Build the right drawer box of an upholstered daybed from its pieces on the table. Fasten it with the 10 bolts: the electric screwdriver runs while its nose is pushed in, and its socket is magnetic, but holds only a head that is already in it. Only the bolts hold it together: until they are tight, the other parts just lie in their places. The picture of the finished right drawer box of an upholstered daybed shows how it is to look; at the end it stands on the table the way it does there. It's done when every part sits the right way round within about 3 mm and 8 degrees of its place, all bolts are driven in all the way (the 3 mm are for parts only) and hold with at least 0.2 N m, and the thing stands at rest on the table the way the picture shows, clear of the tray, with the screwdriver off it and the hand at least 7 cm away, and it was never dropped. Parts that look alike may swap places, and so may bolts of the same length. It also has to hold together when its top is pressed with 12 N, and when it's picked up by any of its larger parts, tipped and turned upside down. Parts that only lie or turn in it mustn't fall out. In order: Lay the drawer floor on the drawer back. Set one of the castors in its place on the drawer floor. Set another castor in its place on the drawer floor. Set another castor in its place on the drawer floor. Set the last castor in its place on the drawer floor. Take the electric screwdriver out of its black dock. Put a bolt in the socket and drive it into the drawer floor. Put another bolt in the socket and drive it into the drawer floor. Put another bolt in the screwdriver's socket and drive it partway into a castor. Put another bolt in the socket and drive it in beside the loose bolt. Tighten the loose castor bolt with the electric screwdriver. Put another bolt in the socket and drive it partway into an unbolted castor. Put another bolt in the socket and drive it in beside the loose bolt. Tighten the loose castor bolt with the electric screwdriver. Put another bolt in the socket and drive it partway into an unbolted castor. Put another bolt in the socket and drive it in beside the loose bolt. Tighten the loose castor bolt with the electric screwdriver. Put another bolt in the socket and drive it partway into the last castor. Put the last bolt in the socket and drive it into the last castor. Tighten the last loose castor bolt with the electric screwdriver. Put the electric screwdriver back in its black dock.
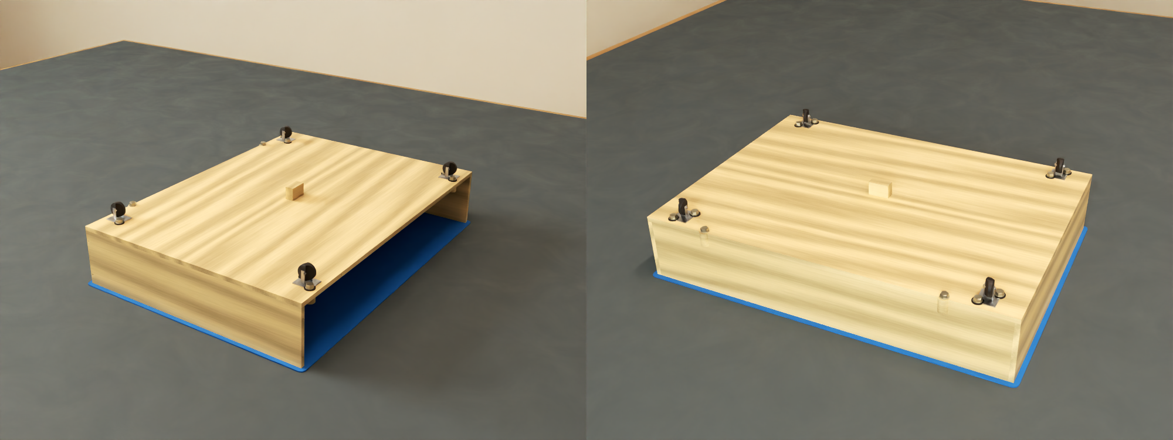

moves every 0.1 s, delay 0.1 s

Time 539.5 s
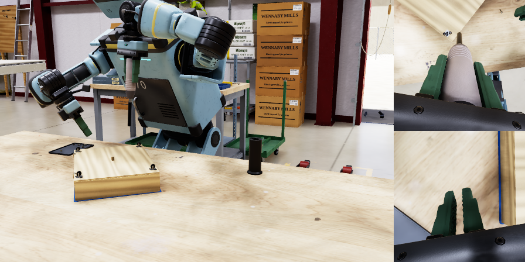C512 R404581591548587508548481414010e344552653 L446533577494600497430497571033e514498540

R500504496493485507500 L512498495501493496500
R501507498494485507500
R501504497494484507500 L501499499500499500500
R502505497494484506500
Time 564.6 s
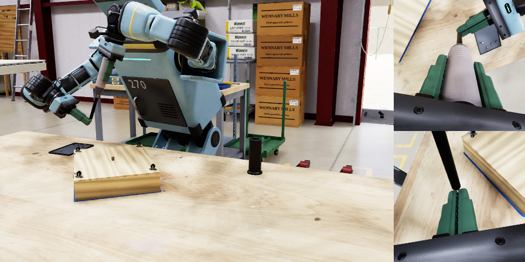C512 R404570593580558489487500401001e340559670 L418532591466594503447478582033e493498540

L500501501494517501500
L500501501494517501500
L499501500494518501500
L499501500495518501500
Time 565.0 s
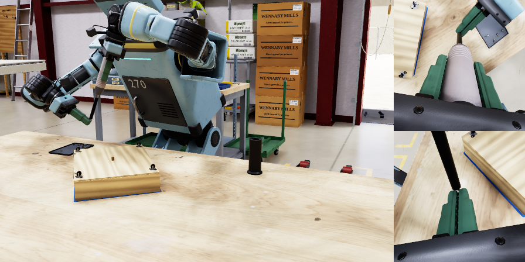C512 R404570593581558489487500401001e340559670 L418532591465594502471487595033e493498540

R501498500 L500501500495517501500
L500500501494517501500
L500500500494518501500
L500499500495515500500
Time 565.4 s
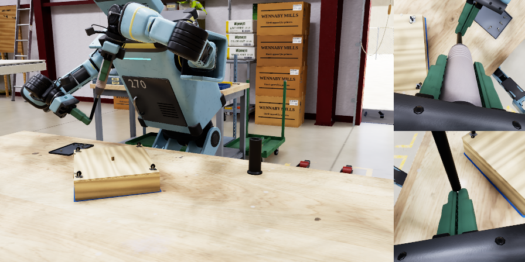C512 R404570593581558489487500401001e340559670 L418532591465594503498496600033e493500540

R500499500 L500499500500502500500
L500500500504489500500e502496500
R500499501e500501500 L500500500506483499500
L500500500506484499500
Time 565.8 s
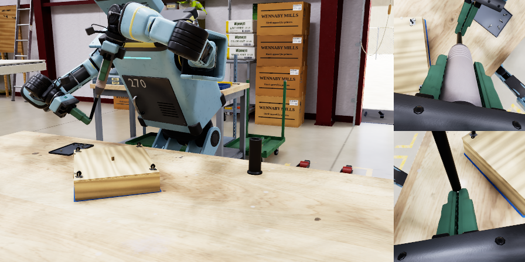C512 R404569593581558489487500401001e340558670 L418531591465593503496495600033e493500540

R500501501 L500501500504490499500
R499499500 L500498500
R499502500 Le501496501
Re500500501
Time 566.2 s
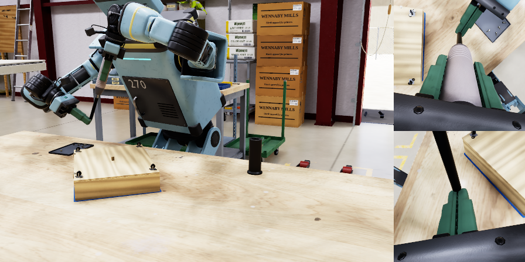C512 R404569593581558489487500401001e340559670 L418532591465594504483490598033e493500540

L501498500500500500500e500499500
R499499500500500500500e500497501
Le499502500
L500499500
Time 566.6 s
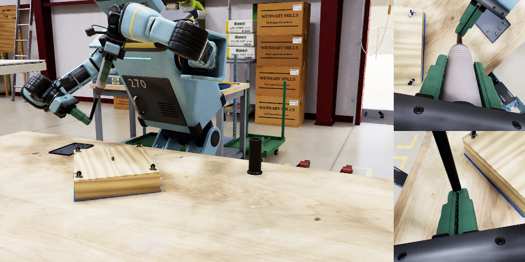C512 R405570593581557489487500401001e340559670 L418533591465594504483490598033e494500540

hold
hold
hold
R500499500 L501498500499502500500
